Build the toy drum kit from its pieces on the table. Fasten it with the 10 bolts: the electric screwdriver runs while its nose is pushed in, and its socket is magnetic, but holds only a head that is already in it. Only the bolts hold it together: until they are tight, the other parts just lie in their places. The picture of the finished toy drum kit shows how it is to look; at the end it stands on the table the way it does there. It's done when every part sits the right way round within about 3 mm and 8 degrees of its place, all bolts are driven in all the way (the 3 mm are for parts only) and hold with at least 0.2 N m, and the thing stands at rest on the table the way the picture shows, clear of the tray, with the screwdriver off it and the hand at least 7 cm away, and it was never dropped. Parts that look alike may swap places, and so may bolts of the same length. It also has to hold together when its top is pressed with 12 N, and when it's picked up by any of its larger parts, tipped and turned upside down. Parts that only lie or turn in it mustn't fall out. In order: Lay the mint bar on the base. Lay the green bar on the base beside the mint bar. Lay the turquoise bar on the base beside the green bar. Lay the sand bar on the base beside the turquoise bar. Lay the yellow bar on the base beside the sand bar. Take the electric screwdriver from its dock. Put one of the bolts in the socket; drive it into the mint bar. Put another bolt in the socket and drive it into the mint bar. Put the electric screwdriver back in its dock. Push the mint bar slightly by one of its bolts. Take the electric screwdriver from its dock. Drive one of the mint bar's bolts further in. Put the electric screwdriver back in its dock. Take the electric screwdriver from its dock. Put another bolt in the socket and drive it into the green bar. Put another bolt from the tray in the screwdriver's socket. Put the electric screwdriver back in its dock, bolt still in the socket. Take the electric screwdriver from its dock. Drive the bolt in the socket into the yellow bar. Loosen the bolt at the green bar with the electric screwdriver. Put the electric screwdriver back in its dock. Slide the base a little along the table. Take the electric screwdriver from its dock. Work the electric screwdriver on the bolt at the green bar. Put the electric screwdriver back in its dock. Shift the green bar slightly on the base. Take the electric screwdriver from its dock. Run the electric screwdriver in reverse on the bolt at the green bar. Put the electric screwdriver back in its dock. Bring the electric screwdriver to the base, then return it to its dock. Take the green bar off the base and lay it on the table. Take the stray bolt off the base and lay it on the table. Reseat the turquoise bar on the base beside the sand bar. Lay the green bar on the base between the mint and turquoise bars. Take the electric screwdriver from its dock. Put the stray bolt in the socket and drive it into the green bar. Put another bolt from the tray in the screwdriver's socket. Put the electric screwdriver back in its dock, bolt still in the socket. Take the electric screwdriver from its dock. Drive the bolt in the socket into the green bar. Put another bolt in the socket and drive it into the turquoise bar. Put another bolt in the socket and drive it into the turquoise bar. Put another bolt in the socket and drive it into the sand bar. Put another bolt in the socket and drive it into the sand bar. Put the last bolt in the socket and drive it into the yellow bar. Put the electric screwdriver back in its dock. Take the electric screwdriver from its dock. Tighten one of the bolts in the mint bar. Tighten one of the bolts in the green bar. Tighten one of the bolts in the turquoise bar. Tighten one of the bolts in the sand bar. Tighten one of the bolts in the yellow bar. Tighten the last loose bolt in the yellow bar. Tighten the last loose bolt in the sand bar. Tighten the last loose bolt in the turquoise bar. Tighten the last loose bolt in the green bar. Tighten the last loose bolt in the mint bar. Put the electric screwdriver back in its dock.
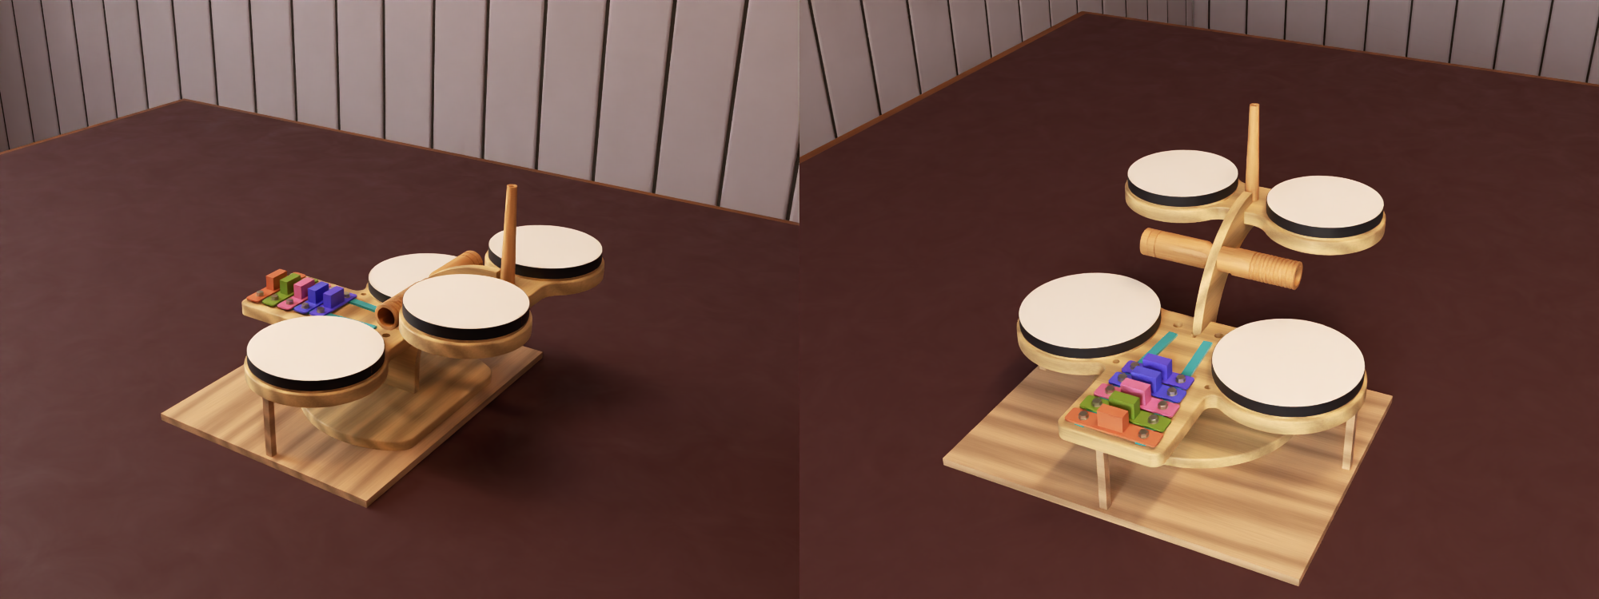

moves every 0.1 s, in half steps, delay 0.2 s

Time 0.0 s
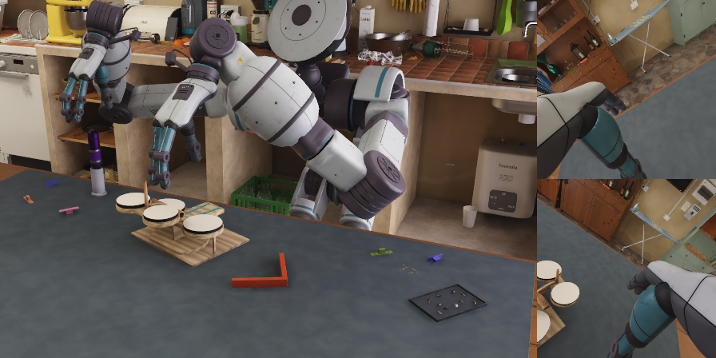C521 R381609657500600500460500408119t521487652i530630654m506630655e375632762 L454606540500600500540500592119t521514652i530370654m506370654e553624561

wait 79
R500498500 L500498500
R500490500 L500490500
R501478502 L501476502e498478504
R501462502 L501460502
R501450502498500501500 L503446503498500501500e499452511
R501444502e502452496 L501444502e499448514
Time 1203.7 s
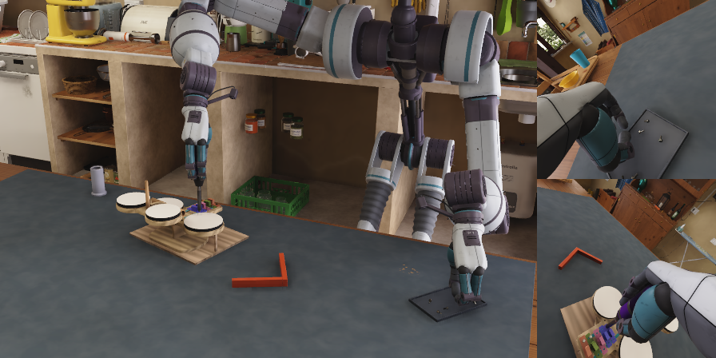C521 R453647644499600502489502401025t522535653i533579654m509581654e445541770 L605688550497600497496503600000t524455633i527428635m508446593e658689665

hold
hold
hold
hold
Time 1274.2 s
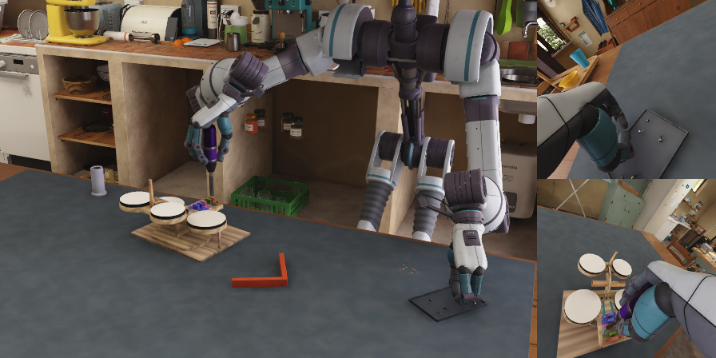C521 R460641652501600498404500470025t521535653i533578654m509582654e448630761 L605689550497600497496503600000t524455633i527428635m508446593e658689665

hold
Rt501523493
R501500502e496492505
R502504503500498500500e493484511
R504508507500494500500e489478521
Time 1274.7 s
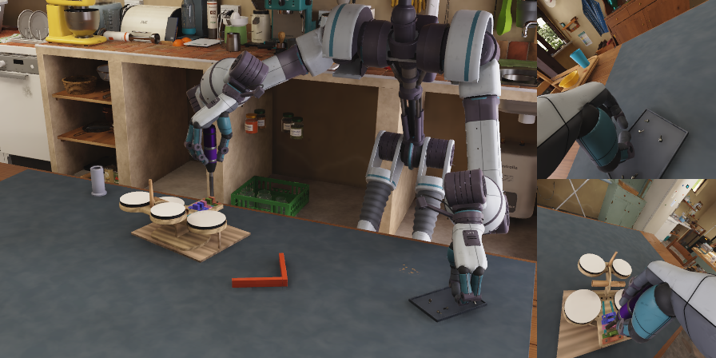C521 R460641652501600498404500470025t521535653i534578654m509582654e448629762 L605689550497600497496503600000t524455633i527428635m508446593e658689665

R505514508502490499500e490474530
R504514510500488500500
R504512510500490500500
R503514508
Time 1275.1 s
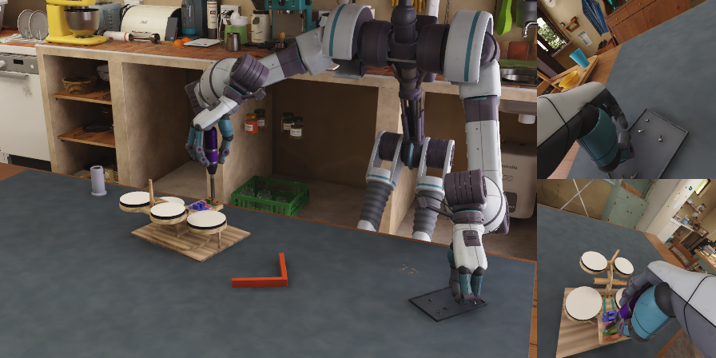C521 R461643654501600499406501466025t521535653i534578654m509582654e447624767 L605688550497600497496503600000t524455633i527428635m508446593e658689665

R500510504499498498500
R499508503
hold
R500502500
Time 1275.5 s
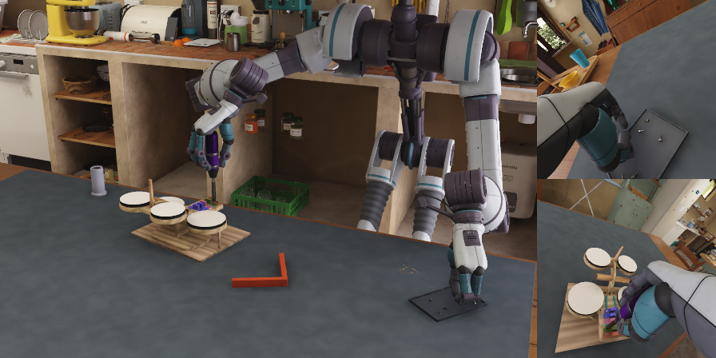C521 R461646655501600499407501462025t521535653i534578654m509582654e447624770 L605689550497600497496503600000t524455633i527428635m508446593e658689665

hold
Rt502523494
hold
hold
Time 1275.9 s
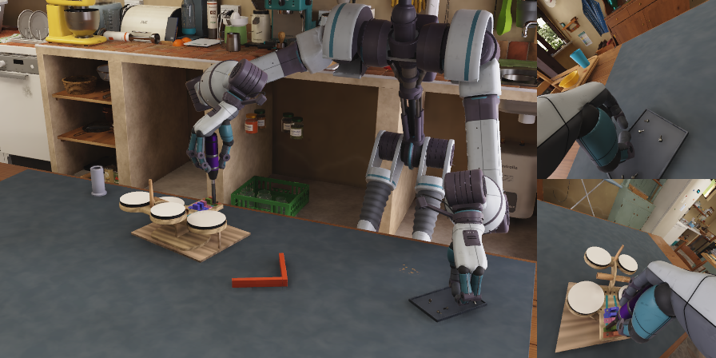C521 R461647655501600499407501462025t521535653i534578654m509582654e447624770 L605689550497600497496503600000t524455633i527428635m508446593e658689665

Rt502522493
Rt502521494i498491497m499488495
Rt501520494i498492497
hold
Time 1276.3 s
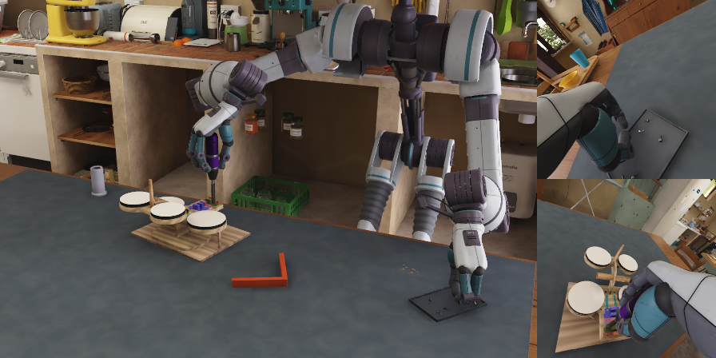C521 R461647655501600499407501462025t522535653i534578654m509582654e447624770 L605689550497600497496503600000t524455633i527428635m508446593e658689665

hold
Rt501521493i498491497
Rt501523493i498490497m500487495
hold
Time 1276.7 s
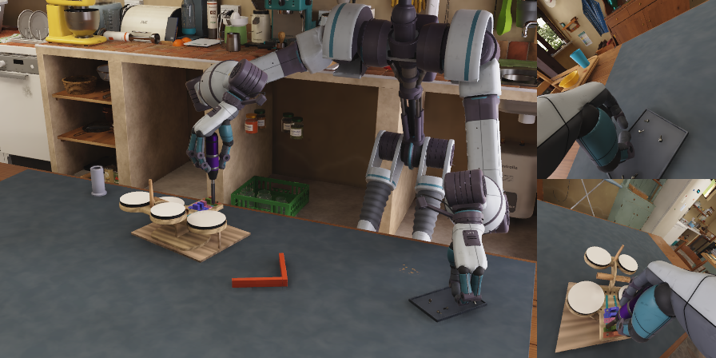C521 R461647655501600498407501462025t522535653i533578654m508581654e447624770 L605689550497600497496503600000t524455633i527428635m508446593e658689665

Rt502525492i499489496m500486494
hold
Rt501525492i498489497
Rt501526492
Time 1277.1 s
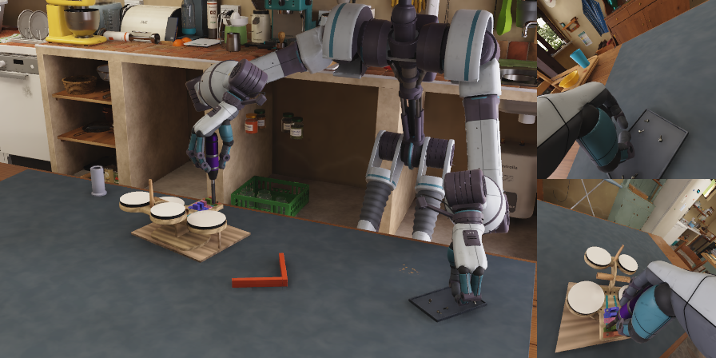C521 R461647655501600499407501462024t522535653i534578653m509581653e447624770 L605689550497600497496503600000t524455633i527428635m508446593e658689665

hold
hold
Rt501525492
hold
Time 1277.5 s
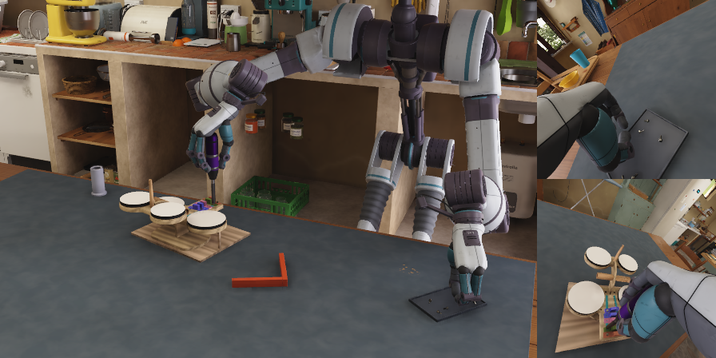C521 R461647655501600499407501462025t522535653i533578654m509581654e447624770 L605689550497600497496503600000t524455633i527428635m508446593e658689665

Rt501524493m500487495
R503498501501500502500
R503500501
R503500501503500501500i499490497
R500500500
R500502500t501523493
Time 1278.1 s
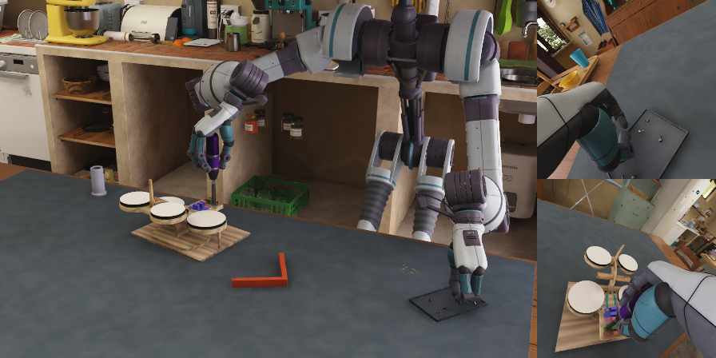C521 R461647655501600500407501462025t521535653i533578654m509582654e447625770 L605689550497600497496503600000t524455633i527428635m508446593e658689665

hold
hold
R500502500500498500500i498491497
R500502500500486500500
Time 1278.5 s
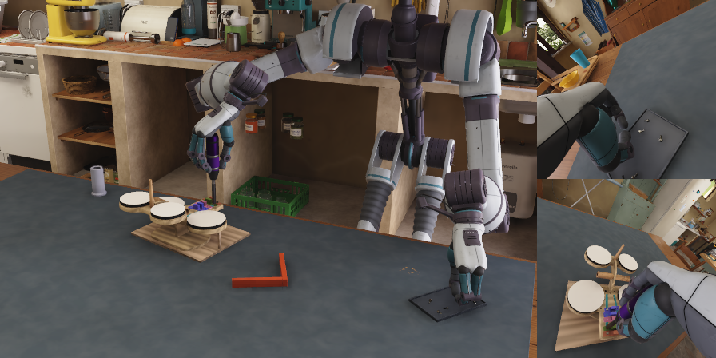C521 R461647655501600500407501462025t521535653i534578654m509581654e447625769 L605689550497600497496503600000t524455633i527428635m508446593e658689665

R500500500500472500500m499488495
R499500503500464500500
R501500502499462498500m499487495
R499500503499462498500m500487495
